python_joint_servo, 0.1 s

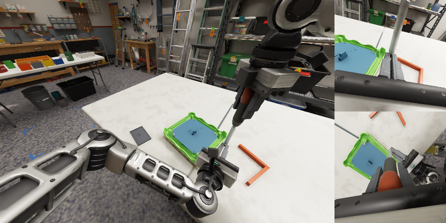R joints 130 60 -105 117 116 -99 147, 352 -244 295, 0 -1 -100, -100 0 0, 35. L joints 67 -9 -114 101 -23 -72 -78, 345 -242 126, 70 -70 -13, -71 -71 0, 4. Torso joints 358. Base. Head -6 38. Camera 126 -9 484, 78 -8 -62, -10 -99 0
right.servo_j([2.262, 1.048, -1.835, 2.048, 2.023, -1.723, 2.559])
right.gripper.move(0.035)
left.servo_j([1.166, -0.158, -1.984, 1.767, -0.405, -1.257, -1.369])
left.gripper.move(0.004)
torso.move(0.358)
base.move(0.000, 0.000, 0.000)
head.move(-0.104, 0.664)

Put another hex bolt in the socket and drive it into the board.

right.servo_j([2.276, 1.051, -1.864, 2.058, 2.023, -1.704, 2.555])
right.gripper.move(0.000)
left.servo_j([1.169, -0.158, -1.982, 1.769, -0.411, -1.260, -1.371])
left.gripper.move(0.005)
head.move(-0.105, 0.664)
